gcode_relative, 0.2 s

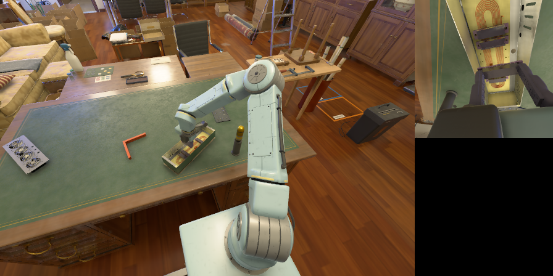R 533 84 862, -1 -1 -100, 82 57 -1, 51. Base. Camera 14 161 1522, 62 -20 -76, -30 -95 0

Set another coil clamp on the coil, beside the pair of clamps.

G91 G1 X-0.5 Y0.1 Z-5.6 A0.0 B0.0 C-0.5 S42.1
